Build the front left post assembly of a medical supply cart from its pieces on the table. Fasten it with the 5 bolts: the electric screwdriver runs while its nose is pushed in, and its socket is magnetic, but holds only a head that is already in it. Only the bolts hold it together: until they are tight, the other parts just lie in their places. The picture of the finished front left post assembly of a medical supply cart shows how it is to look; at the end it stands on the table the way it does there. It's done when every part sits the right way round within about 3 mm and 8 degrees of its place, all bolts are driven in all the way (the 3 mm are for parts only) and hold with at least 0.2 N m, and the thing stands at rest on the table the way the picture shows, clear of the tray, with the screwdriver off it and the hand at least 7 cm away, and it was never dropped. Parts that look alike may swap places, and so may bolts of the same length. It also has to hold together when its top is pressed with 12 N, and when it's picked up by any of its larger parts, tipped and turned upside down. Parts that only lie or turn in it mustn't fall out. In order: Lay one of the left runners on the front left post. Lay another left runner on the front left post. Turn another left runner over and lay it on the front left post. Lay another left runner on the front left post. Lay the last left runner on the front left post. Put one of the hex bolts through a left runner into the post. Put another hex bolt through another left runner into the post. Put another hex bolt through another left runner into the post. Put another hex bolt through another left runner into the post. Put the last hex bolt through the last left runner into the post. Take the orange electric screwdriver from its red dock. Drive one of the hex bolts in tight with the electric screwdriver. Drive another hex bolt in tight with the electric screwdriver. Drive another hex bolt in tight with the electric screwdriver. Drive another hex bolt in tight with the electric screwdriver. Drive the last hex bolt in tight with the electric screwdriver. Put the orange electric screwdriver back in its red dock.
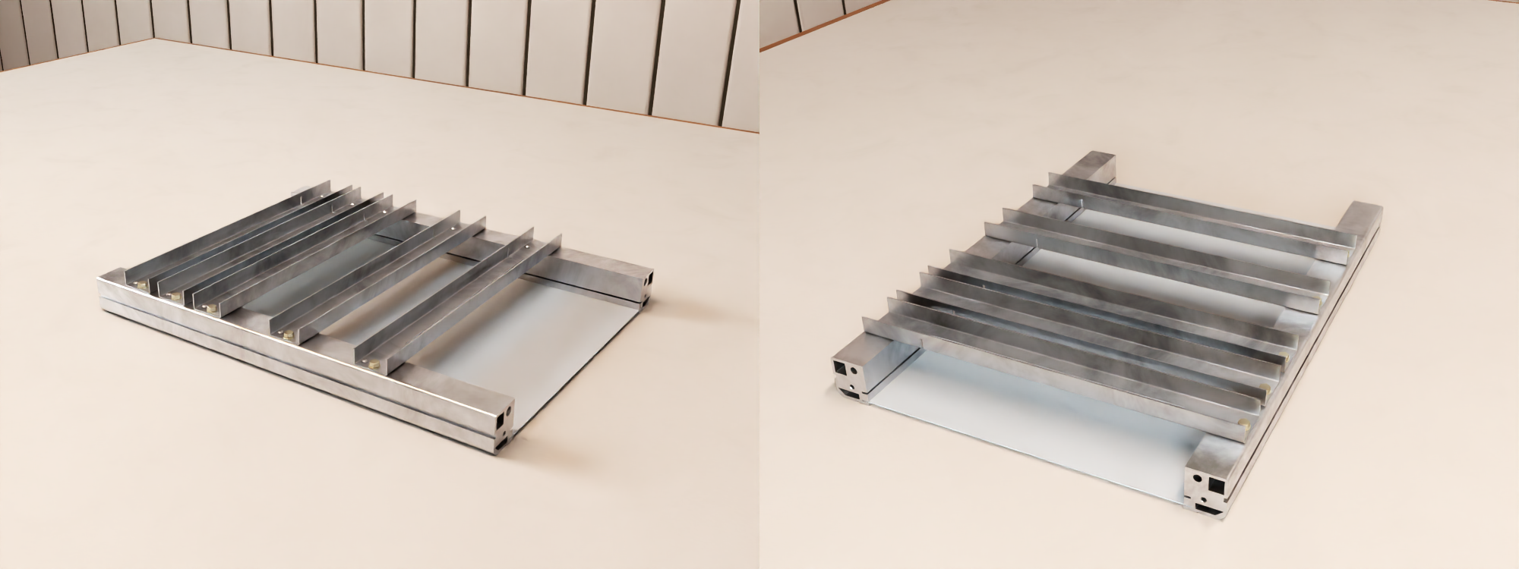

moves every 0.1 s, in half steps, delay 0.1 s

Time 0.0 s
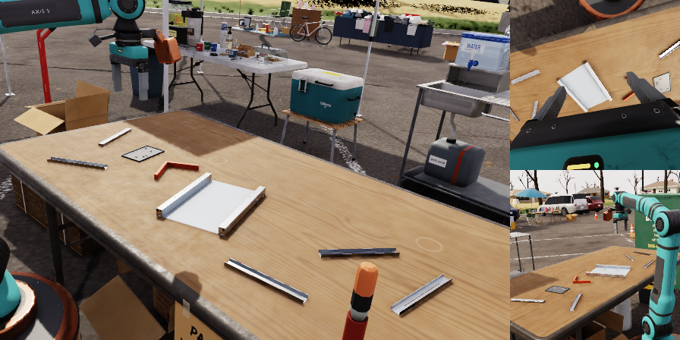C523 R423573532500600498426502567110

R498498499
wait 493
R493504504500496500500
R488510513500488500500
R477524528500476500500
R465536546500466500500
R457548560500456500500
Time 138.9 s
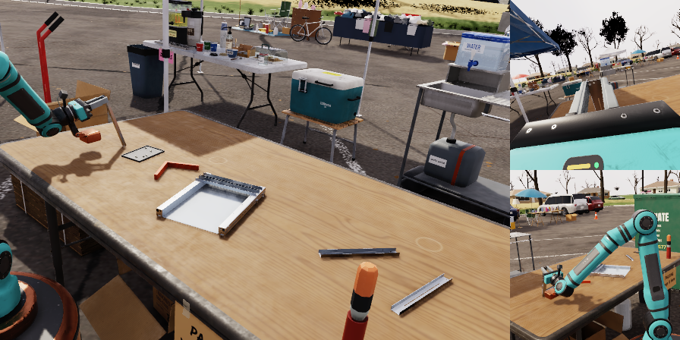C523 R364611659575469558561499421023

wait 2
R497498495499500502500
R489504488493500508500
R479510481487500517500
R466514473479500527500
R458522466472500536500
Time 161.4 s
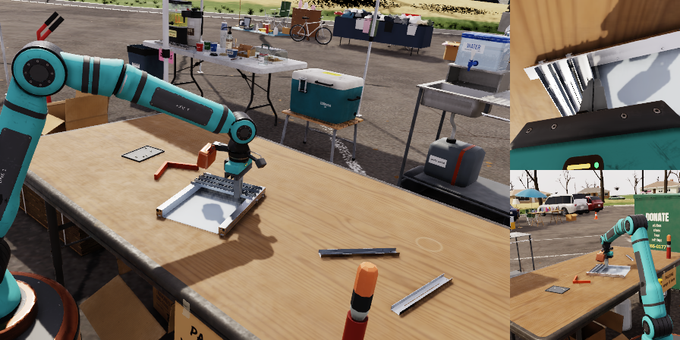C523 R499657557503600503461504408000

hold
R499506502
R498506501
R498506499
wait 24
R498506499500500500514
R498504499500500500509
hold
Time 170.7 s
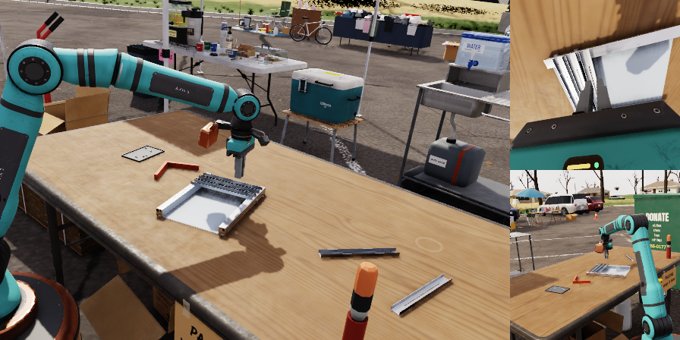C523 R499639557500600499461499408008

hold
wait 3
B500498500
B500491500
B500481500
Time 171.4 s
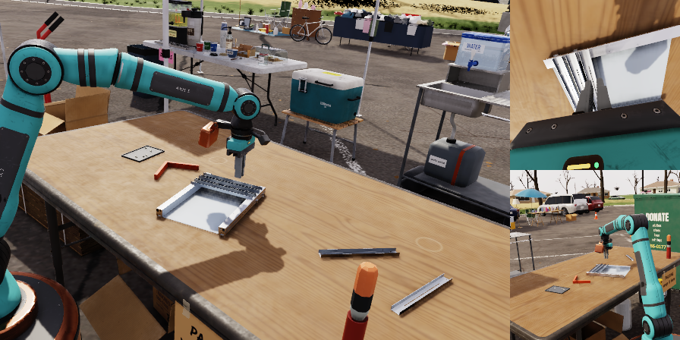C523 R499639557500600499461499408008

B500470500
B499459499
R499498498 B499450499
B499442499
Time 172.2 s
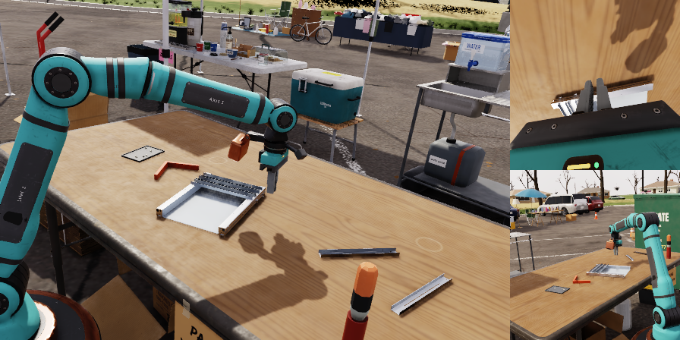C523 R527639531500600499460499408008

B499431499
B500434499
B499439499
B499445499
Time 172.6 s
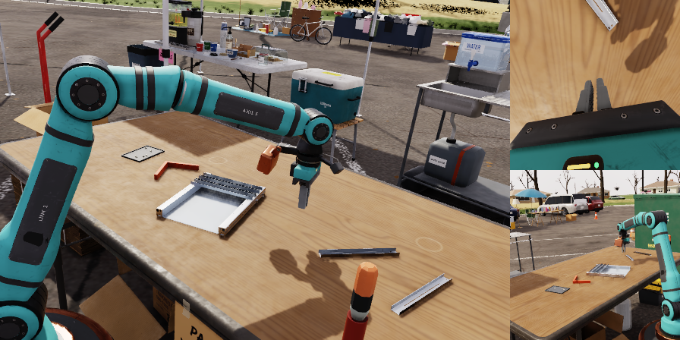C523 R548639512500600499460499408008

B499453499
B500463499
B500473499
B500484500
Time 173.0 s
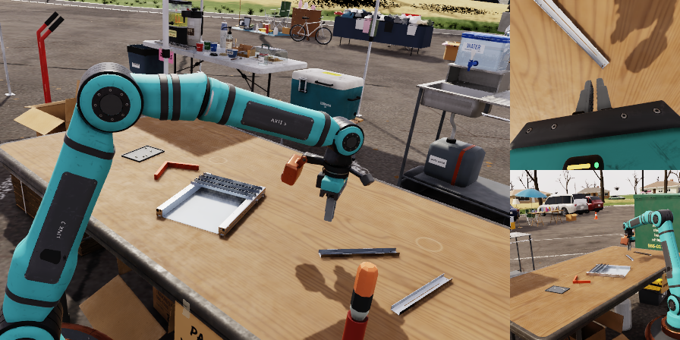C523 R563639497500600499460499408008

hold
hold
hold
hold
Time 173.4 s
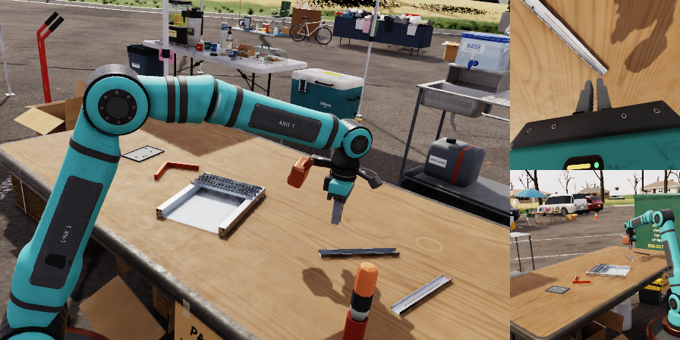C523 R566639495500600499460499408008

hold
hold
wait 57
R498498499500504500500
R498498499500514500500
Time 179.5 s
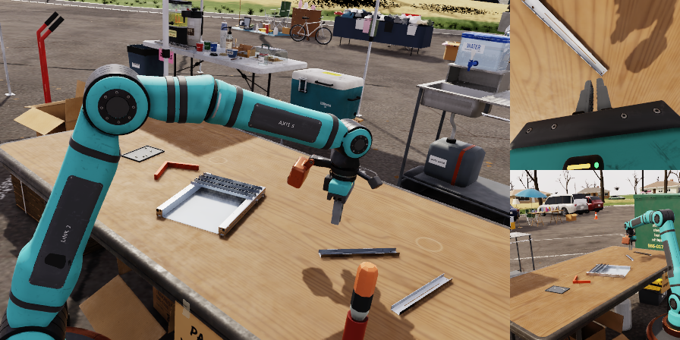C523 R566639495500600499460499408008

R499500498500528500500
R501502496500548500500
R502504494500564500500
R504504495500580500500
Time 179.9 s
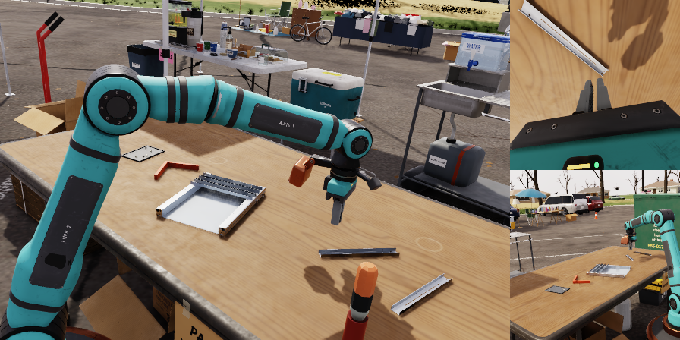C523 R566640495500600499449499414008

R504506495500588500506
R504506495501592498500
R504506493501592498500
R504506493501594498500
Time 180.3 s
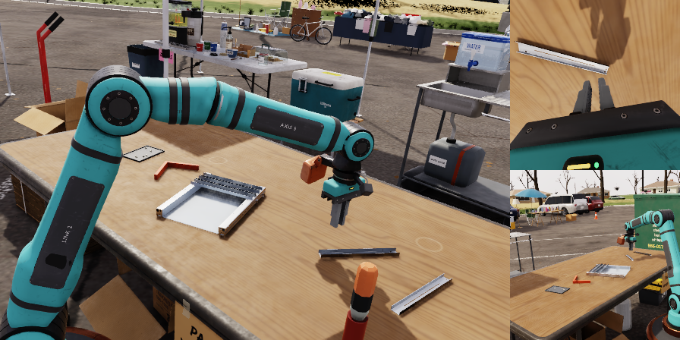C523 R567641494500600499416499446014

R506506494500594500500
R506506494500594500500
R507506496500594500500
R506504495500594500500
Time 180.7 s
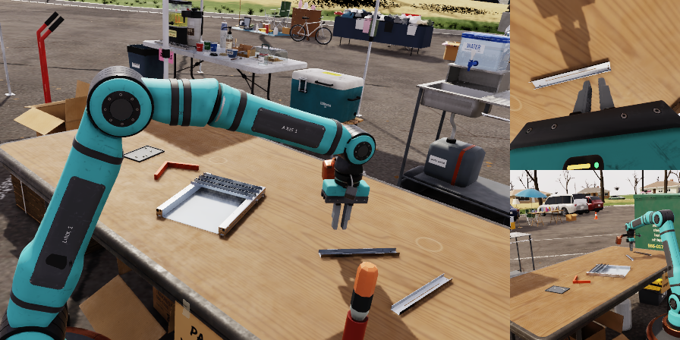C523 R568642493500600499400500494014

R505504497500594500500
R503504497500594500500
R503504497499594498500
R504504495499594498500
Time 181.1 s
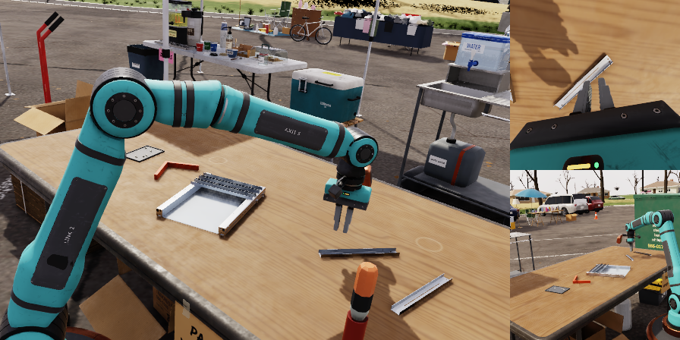C523 R570644492500600499411500545014

R504506495498594499500
R504506493500592500500
R506510494500588500500
R504520493501578498500
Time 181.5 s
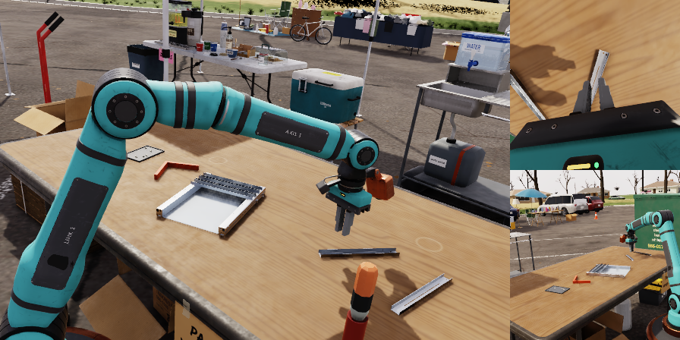C523 R571645491500600499445501583014

R502536494501562498500
R501550496500542500500
R499554498500524500500
R498548499498512499500
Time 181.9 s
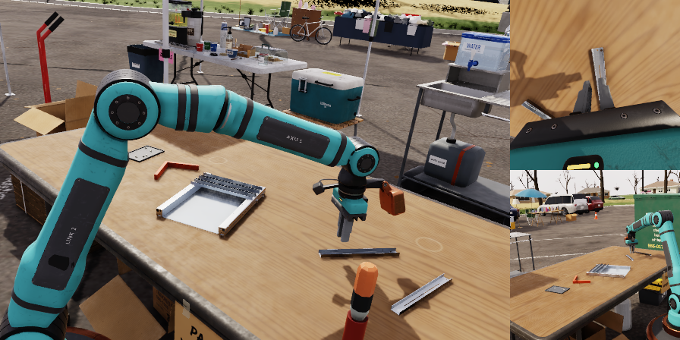C523 R571650490501600499480501598014

R498536499
hold
hold
hold
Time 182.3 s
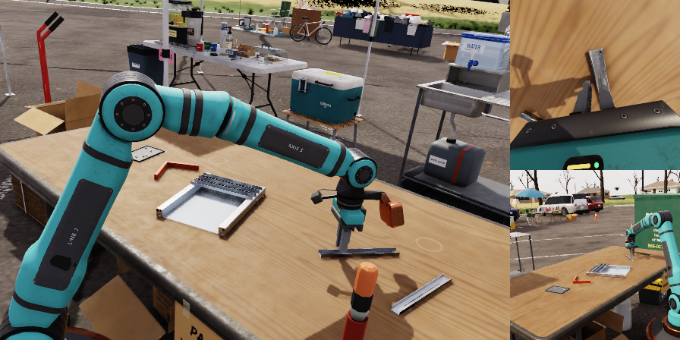C523 R572657490501600498485502599014

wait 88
R496498501
R496506501
R496518501502502501500
R498524499
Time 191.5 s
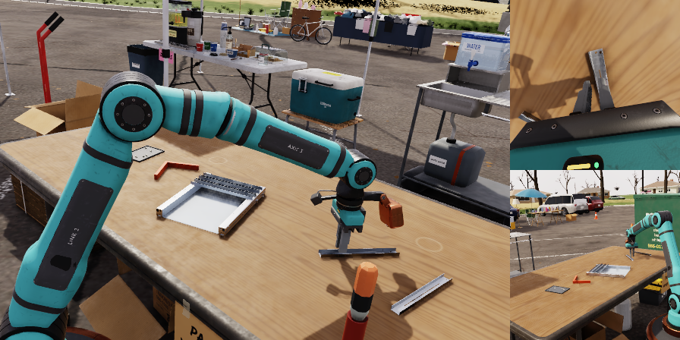C523 R571658490501600498485502599014

R501526498
R500524500
R500522500
R498516501
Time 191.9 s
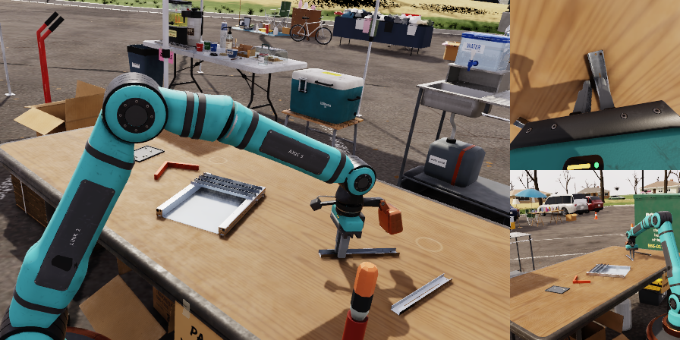C523 R572662490500600499485501599014

hold
hold
R498502499500500500486
hold
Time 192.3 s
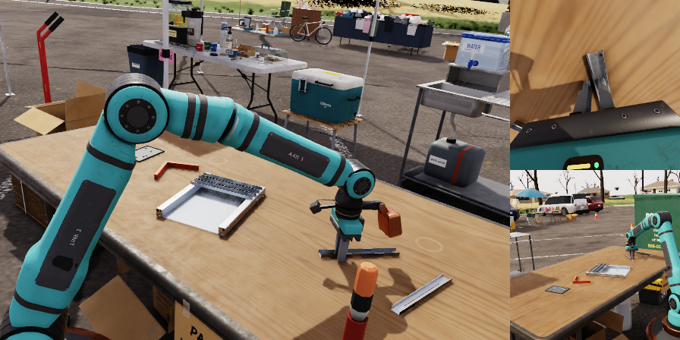C523 R572664490500600499486501599014

hold
hold
hold
hold
hold
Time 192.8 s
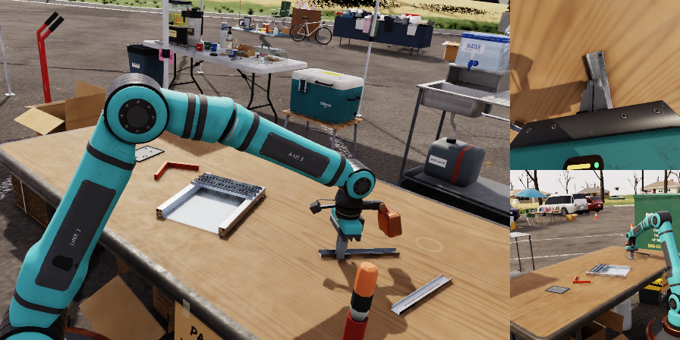C523 R572664490500600500485500599000

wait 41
R498500499
R498488499
R496470499
R486440504
R473414513498504499500
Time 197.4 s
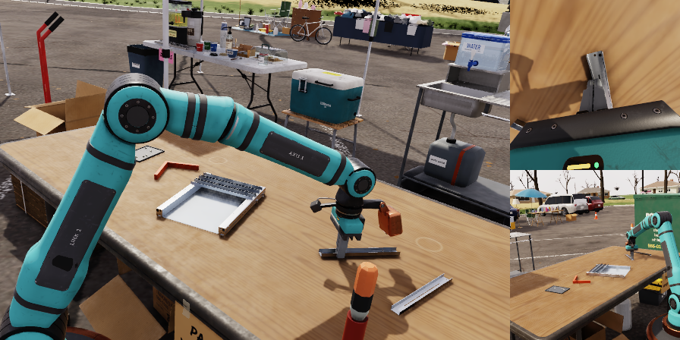C523 R572662490500600499485501599000

R447414530500508500500
R419430546500512500500
R396458560500514500500
R382474566500516500500
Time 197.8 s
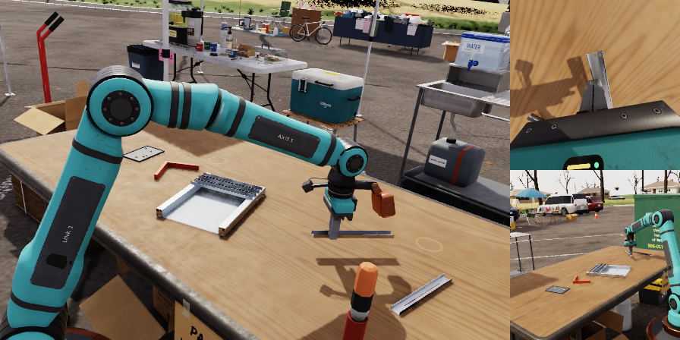C523 R563650495500600499490501599000

R374486570502518501500
R372490570502518501500
R372492572502518501500
R374490572502518501500
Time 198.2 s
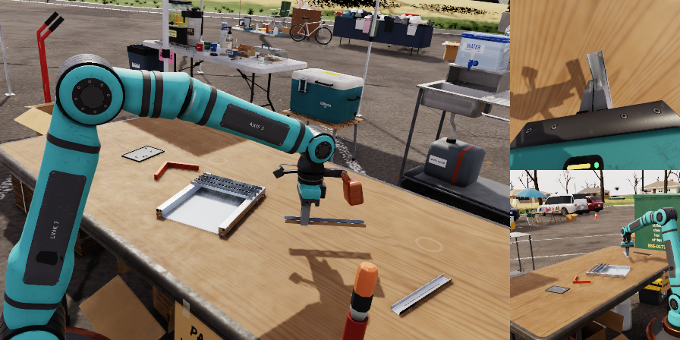C523 R544648506500600499499501600000

R375488573502518501500
R376484571502518501500
R373484568502518501500
R370486569502518501500
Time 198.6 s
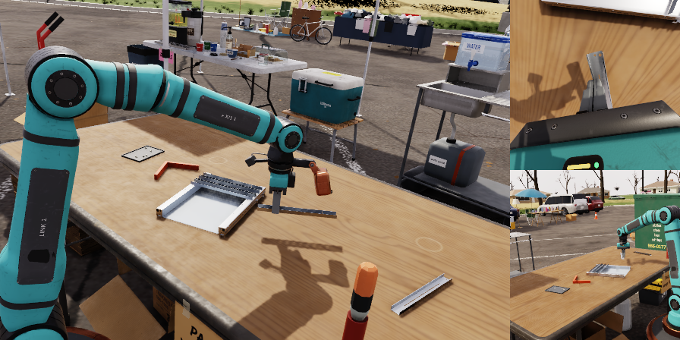C523 R525647518501600500509500600000

R370488569502518501500
R374488572502518501500
R377486574502518501500
R379486574502516501500
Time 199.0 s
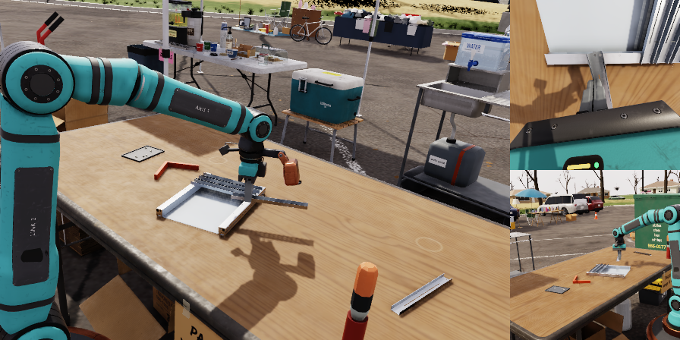C523 R505645529501600501519499598000

R381486575502516501500
R382488573502518501500
R382490571502518501500
R384492567502518501500
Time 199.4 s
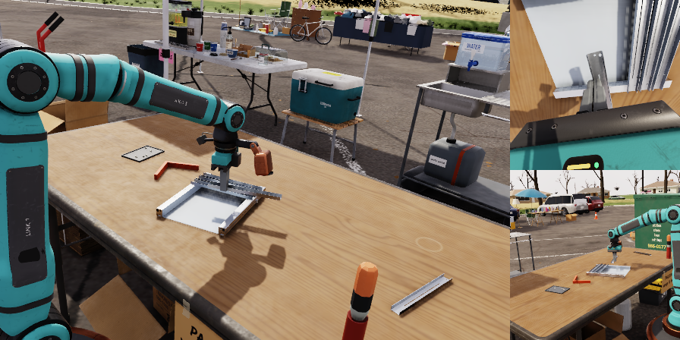C523 R487643541502600501529498596000

R391504563502516501500
R402520556501514502500
R426540542501510502500
R451552529
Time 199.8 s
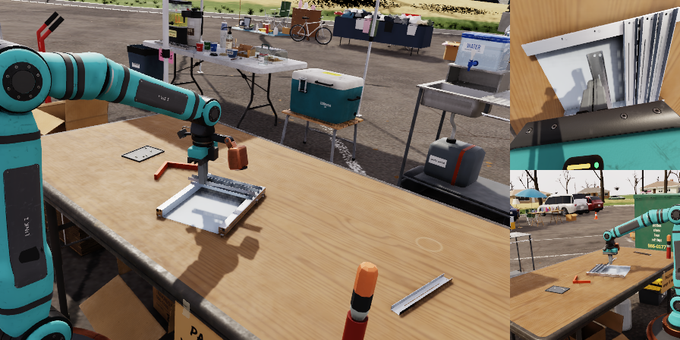C523 R470645551502600502537498593000

R474552517
R489542509
R494524505
hold
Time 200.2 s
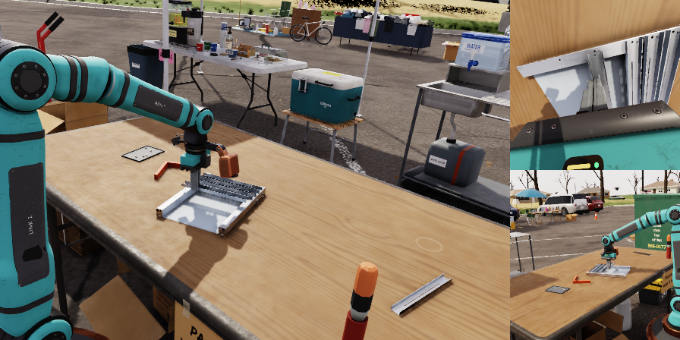C523 R465653555501600502539498592000

R498502499
hold
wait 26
R498502499501502498500
R496508501502502499500
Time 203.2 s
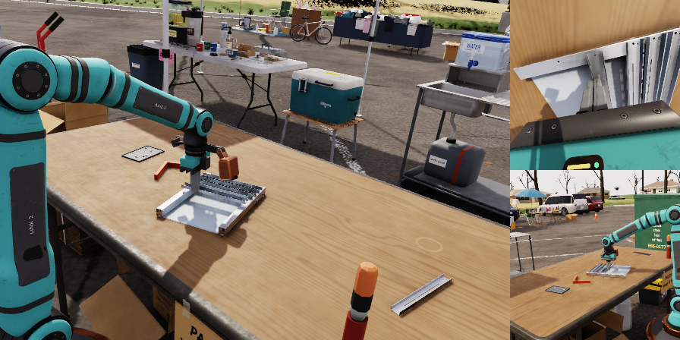C523 R465654555501600502538497592000

R496512501
R498514499
R498512499
R498510499
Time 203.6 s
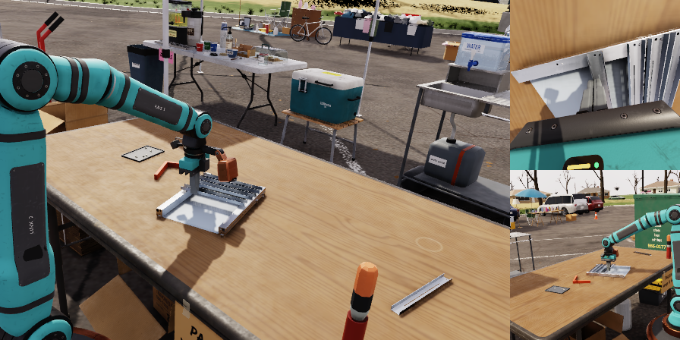C523 R465655555502600503539496592000

R499506498
R499504498
hold
R501500498
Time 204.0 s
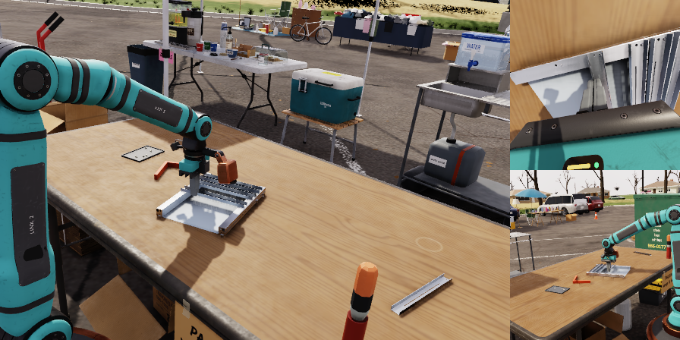C523 R465657555502600504539496592000

R500500500
hold
R498500501
hold
R496502501
R494502500
R494502498
R495502496
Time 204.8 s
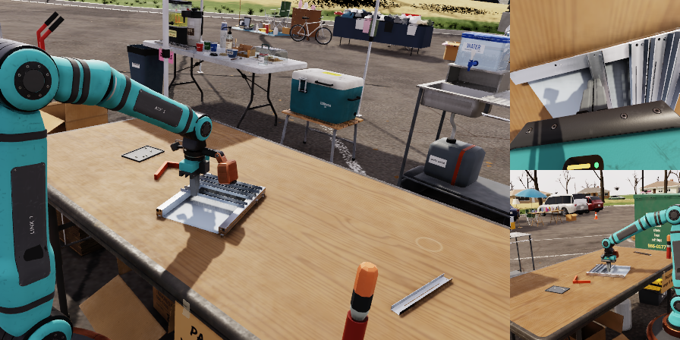C523 R465657555502600503539496592000

R497502497
hold
R498502499
hold
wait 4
